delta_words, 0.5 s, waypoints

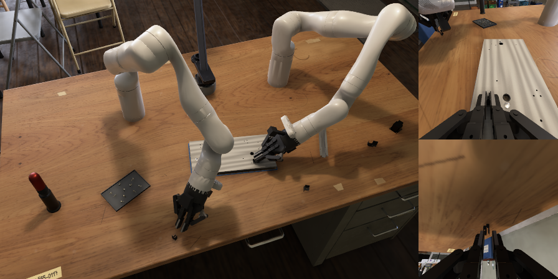R -85 1057 524, -38 79 -48, 78 0 -62, 14. L 187 1061 795, -78 61 -16, -18 3 98, 6. Camera 1109, 0 77 63, 100 0 0

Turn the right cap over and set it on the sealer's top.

R right 0 L down 2 away 1 tipaway 0 open 14
